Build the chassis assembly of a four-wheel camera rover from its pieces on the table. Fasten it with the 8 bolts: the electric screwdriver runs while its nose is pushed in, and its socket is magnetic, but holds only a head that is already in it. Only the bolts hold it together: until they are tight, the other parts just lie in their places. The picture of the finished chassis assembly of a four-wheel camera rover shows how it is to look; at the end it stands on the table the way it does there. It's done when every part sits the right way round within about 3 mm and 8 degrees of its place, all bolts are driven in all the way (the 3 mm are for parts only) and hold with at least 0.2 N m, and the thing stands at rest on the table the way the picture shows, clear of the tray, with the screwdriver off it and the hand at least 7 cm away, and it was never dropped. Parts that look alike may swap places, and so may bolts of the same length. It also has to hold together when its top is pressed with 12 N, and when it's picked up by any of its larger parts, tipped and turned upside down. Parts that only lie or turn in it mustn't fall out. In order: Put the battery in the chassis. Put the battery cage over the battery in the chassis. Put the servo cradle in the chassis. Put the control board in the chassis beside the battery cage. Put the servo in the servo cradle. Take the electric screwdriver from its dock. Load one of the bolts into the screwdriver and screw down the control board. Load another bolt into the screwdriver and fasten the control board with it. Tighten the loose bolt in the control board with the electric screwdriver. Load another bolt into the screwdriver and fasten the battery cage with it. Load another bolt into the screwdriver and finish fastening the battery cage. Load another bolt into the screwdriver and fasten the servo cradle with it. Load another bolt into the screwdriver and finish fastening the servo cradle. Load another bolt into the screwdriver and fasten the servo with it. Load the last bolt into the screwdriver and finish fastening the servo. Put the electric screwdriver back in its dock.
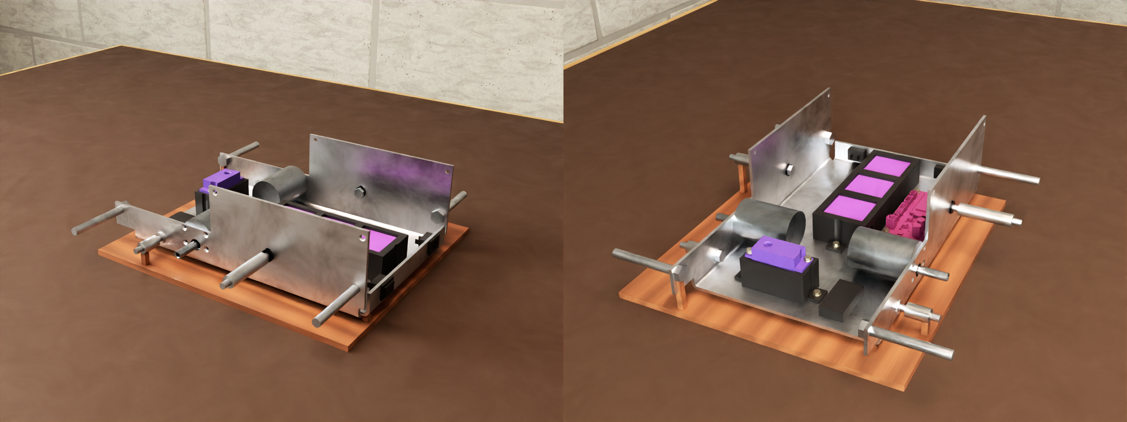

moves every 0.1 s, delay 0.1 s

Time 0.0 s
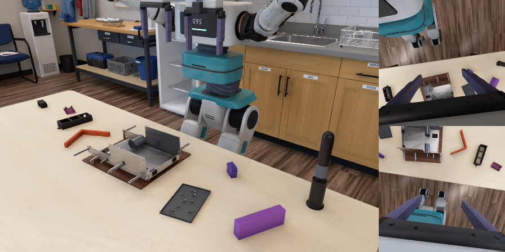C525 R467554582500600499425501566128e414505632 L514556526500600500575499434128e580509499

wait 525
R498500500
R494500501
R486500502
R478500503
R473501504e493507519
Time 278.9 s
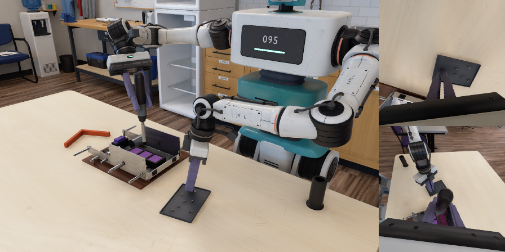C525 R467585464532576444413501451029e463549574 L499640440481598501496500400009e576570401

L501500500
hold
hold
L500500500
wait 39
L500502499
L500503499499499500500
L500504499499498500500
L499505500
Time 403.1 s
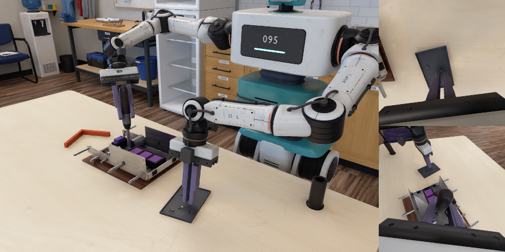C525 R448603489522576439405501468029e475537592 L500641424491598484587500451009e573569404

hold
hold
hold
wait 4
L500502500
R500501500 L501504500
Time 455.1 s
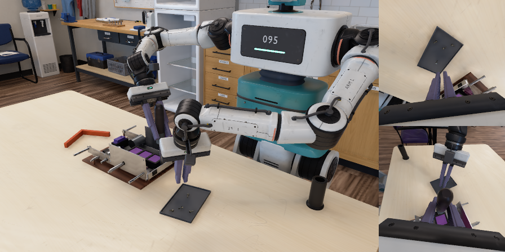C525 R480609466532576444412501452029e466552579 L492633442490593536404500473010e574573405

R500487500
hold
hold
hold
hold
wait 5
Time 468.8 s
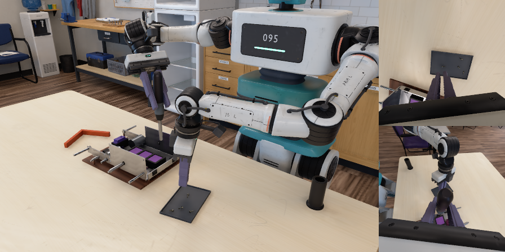C525 R480585466532576444412501452029e465548578 L495633436492599509500509400010e572571406

L502499497496473498500
L502500497497473498500
L501500497497472498500
L501499497496472499500
L502500497496473500500e496501502
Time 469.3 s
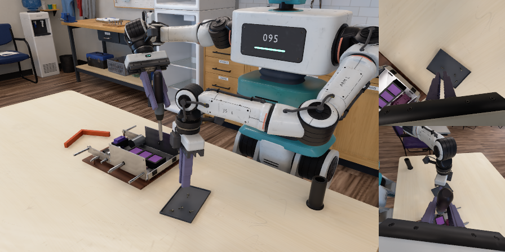C525 R480585466532576444412501452029e465548578 L496633434493600498550502413010e570573409

L502500498496473501500
L502499497496472501500
L501499497496472502500
L502501497496473502500
L501501497496475502500
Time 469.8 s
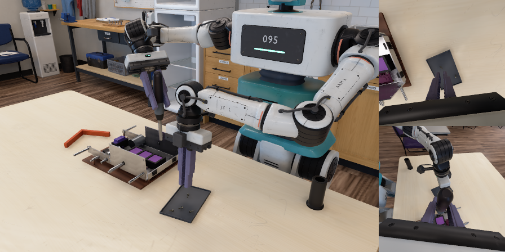C525 R480585466532576444412501452029e465548578 L498633432494599488584498446010e569575411

L501505497496479502500
L502510498497483502500
L501514499498489502500
L500516500499495501500
L500513500
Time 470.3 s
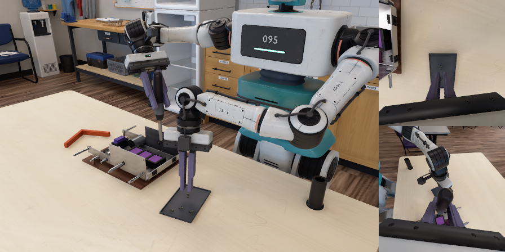C525 R480585466532576444412501452029e465548578 L498638431496598481597499475010e569579414

L500508500
L500504500
hold
hold
hold
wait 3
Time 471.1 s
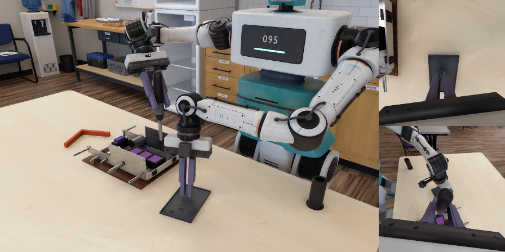C525 R480585466532576444412501452029e465548578 L498640431496598481597499475010e569580415

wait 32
L500501500500499500500
L501503500500498500500
L501504500500497500500
L501504500
L500503501500499500500
L499503500
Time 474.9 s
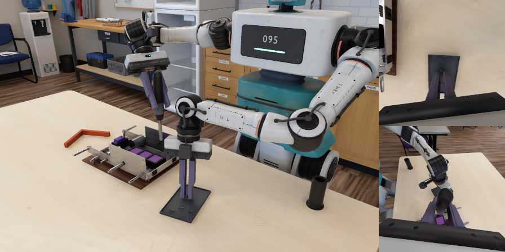C525 R480585466532576444412501452029e465548578 L499642432497598481598499479010e569581415

L499503500
L500503500
L501503500e500498498
L501503500
L501504500
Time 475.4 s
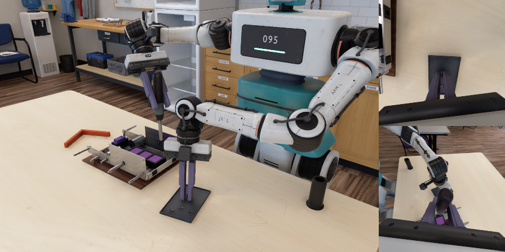C525 R480585466532576444412501452029e465548578 L499643432496598481598500479010e569580415

L500500500
hold
hold
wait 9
L501500500
L501500500500499500490
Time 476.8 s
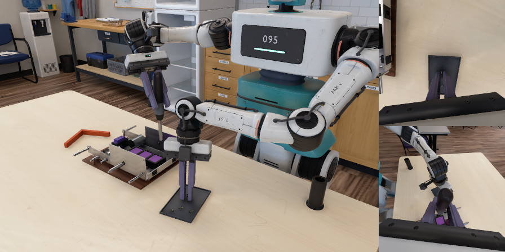C525 R480585466532576444412501452029e465548578 L499643432497598481598499479010e569580415

hold
hold
hold
hold
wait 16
L500498500
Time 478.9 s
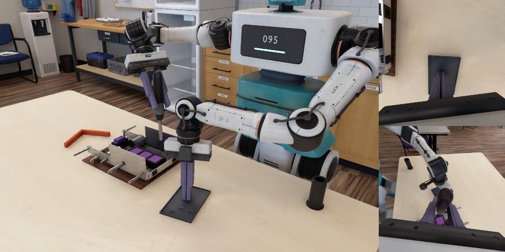C525 R480585466532576444412501452029e465548578 L499643432497598481598499480001e569580415

L500495500
L500490500
L501487500502500501500
L501486499505499502500
R501498499499500500500 L501486499509497504500
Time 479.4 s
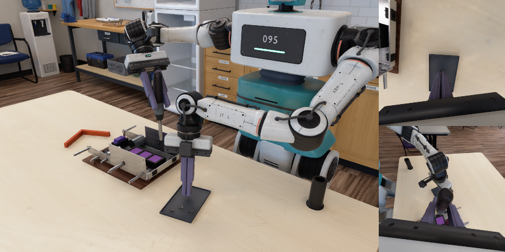C525 R480585466532576444412501452029e465548578 L499638432495599484598502480001e570579413

R504496495497501499500 L502489498514495506500
R509492490494501497500 L504491498519494508500
R517487482490502495500 L504492498523493508500
R523483474485503493500 L504492498524493508500
R527480468481503491500 L504491497525492508500
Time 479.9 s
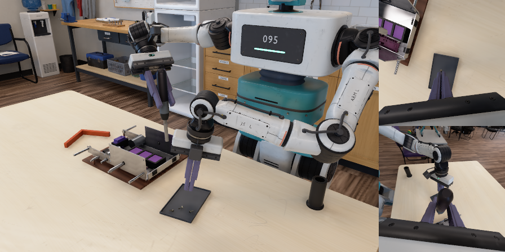C525 R487580458535564432411500455029e466549579 L501633431481596519598520496001e584585405

R529479466479503490500 L504491497525493507500
R528481468480503490500 L504491497525493506500
R523484474483503492500 L505490497525494505500
R516489483488502494500 L505489496526494504500
R510493490493501497500 L505488496526495503500
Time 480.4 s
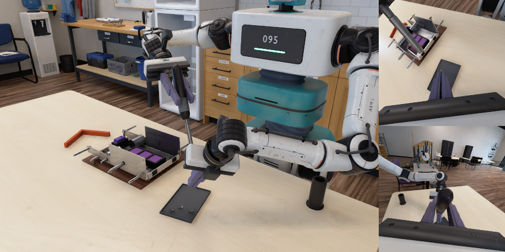C525 R500571444538533414409500459029e465554576 L503628429467575558594526520001e597592404

R505497496497500499500 L505488496526496503500
R501498499 L505487496527497503500
L505487495527497502500
L506487494526498501500
L507487494526499500500
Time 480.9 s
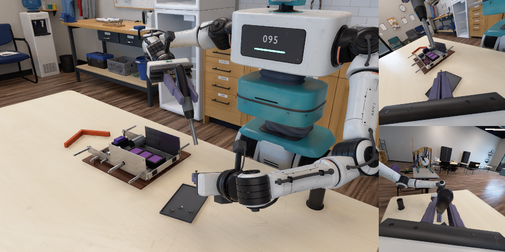C525 R501570442539531413409500459029e465555576 L506621426460536584592516537001e598596407

L506487494526500500500
L505488493523501500500
L505490494519501500500
L504493496513501500500
L503495498507501500500
